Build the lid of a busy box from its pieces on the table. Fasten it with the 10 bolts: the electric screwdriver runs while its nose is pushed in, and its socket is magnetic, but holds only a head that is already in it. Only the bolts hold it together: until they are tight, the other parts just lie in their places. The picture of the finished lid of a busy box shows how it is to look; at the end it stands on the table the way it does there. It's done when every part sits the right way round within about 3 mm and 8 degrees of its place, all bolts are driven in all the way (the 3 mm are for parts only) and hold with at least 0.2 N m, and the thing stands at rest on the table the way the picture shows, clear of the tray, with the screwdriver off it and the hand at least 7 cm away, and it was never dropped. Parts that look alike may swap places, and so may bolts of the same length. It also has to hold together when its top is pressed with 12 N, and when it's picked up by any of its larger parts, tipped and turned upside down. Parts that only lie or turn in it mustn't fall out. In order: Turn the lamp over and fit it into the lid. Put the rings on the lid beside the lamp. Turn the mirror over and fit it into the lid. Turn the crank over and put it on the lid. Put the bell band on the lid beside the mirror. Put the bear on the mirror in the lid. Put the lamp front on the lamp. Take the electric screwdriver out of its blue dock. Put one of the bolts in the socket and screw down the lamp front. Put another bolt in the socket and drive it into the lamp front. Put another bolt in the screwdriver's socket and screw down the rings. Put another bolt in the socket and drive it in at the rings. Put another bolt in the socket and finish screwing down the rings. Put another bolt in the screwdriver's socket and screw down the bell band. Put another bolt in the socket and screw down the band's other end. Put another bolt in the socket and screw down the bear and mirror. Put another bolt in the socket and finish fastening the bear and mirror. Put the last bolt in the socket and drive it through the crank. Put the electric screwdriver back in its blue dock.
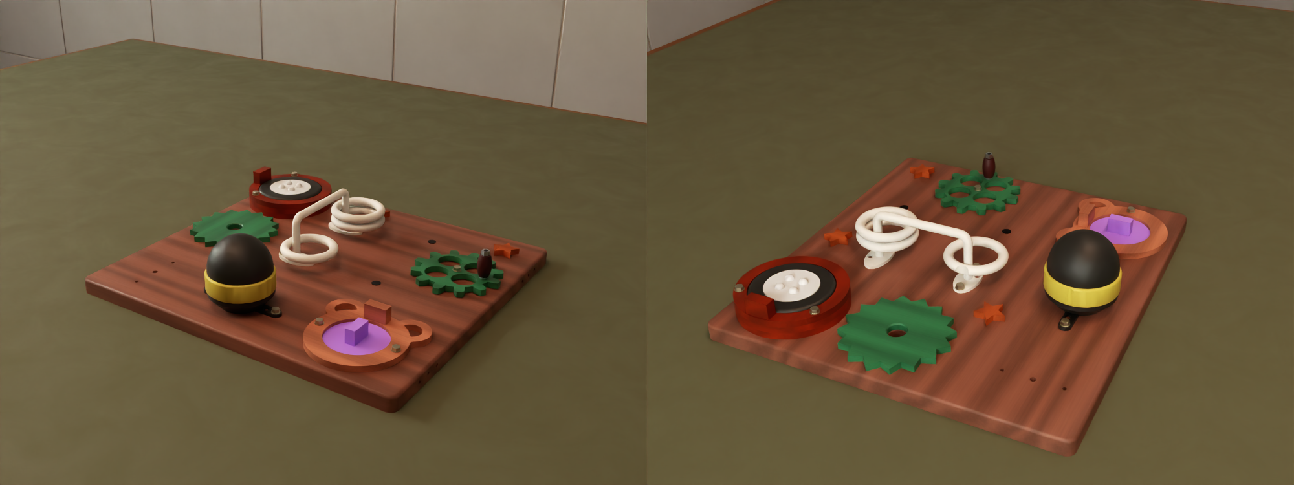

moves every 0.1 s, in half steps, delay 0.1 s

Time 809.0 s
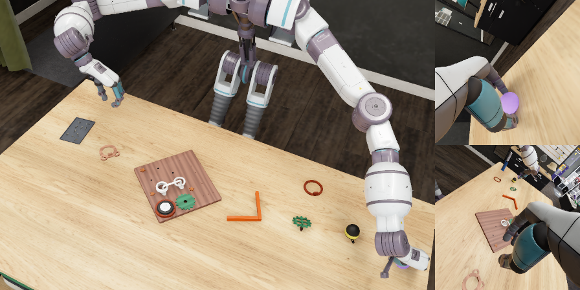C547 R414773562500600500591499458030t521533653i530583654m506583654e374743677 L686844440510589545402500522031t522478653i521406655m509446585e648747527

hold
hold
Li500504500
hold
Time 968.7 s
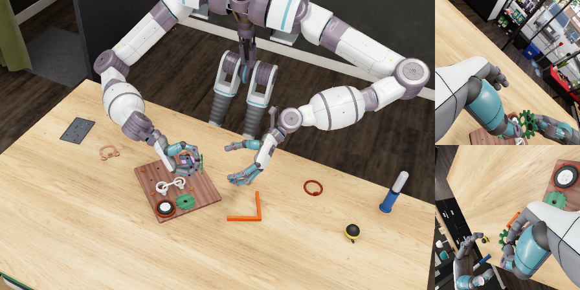C547 R500788502600495500505588452000t525545632i527572635m509556579e404782623 L529782493409542499486472595089t522496653i530388654m506384654e681727553

R469518519485476518500 L566534452507468478500t500496500i500504500m500505500
R469518521483474519500 L566534450507466478500t500501500i500501500m501500500
R471518521483472521500e484476489 L564534450507466478500t500497500i500504500m500501500
R471518523483470521500 L562532452509466480500t500493500i500505500m500502500
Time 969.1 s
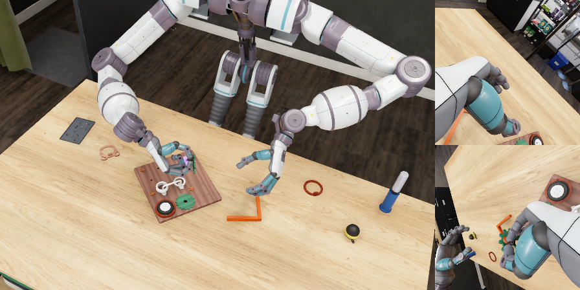C547 R494792507599507516503583444000t525545632i527572635m509556579e402779623 L543790483418555482461471587076t521490653i530395655m506393654e682727554

R471516523483470521500 L562530452509466480500t500492500i500506500m500503500
R473514523481472521500 L562528452509466478500t500501500i500498500e485506479
R473514523481472521500 L562532452507466478500
R473518523483472519500 L562532452507466478500
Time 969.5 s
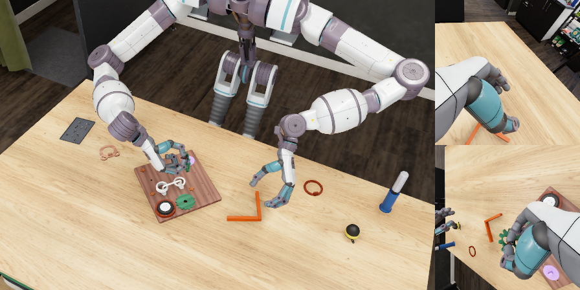C547 R487797513590527535503575434000t525545632i527572635m509556579e398774621 L559797472435568467436473572068t521486653i530398655m506395654e679728550

R473516521483472519500 L564532454509466478500
R475518523483472521500 L566530456511468480500
R475518523483472521500 L567528466513468482500
R473518525483472521500 L569526476513466484500
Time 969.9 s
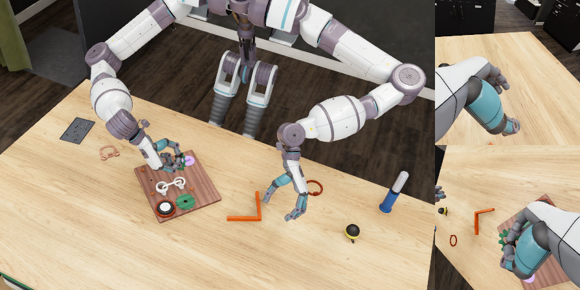C547 R481801518577544547507567426000t525545632i527572635m509556579e396771620 L573804462453578459418479553072t521488653i530396655m506395654e676731547

R475518525483472521500 L573524484515466484500
R475518527483470521500e486478504 L576522491516466487500e492496492
R475516527483470519500 L580518499518466491500
R475514527483472519500 L584514503520466491500
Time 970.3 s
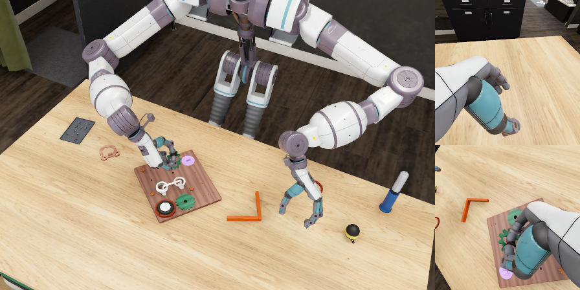C547 R476805523561558554512560421000t525545632i527572635m509556579e394768621 L587809460468585458408482533072t521488653i530396655m506395654e675732546

R477516527483472519500 L584516509522466491500
R477516527481472519500 L584514511522466493500
R477520525481472519500 L584516511520466493500
R481520525481472517500 L584514511520468493500
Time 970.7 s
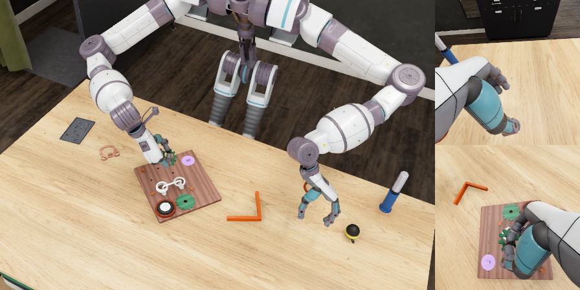C547 R470809529541572556521552417000t525545632i527572635m509556579e392765623 L604812462482592465402484508072t521488653i530396655m506395654e676730547

R481520525481472515500 L584512511520468493500
R481520525480472513500 L584512511522466493500
R483520525480472511500 L582514509522466493500
R483520523480472509500 L580518507522468495500
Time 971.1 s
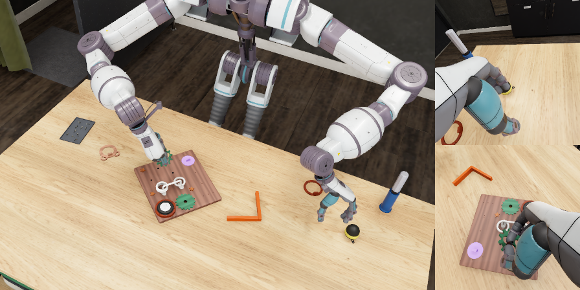C547 R464814535519585550534542416000t525545632i527572635m509556579e388764630 L624815465494597477403489480072t521488653i530396655m506395654e677729548

R481522521480474509500 L580524507520468495500e496498496
R483522519478472507500 L572532508520468497500
R485522520478472505500 L558538506518470497500
R487526520478472501500 L542544505516474499500
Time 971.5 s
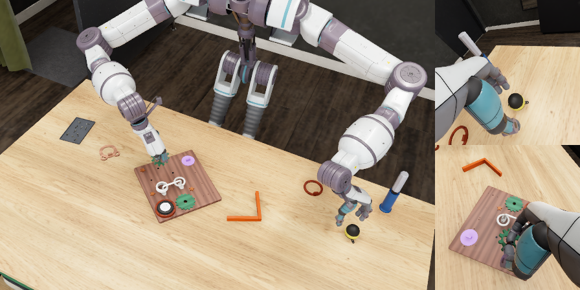C547 R460819538505592538548531418000t525545632i527572635m509556579e386763637 L640821467500600490410496457072t521488653i530396655m506395654e676730547

R485526518476472499500 L526544503514478500500
R488524514476472497500e486498544 L516536501510484500500
R489526516476470495500 L508526500506490500500
R490526514476470495500 L504514500502494500500
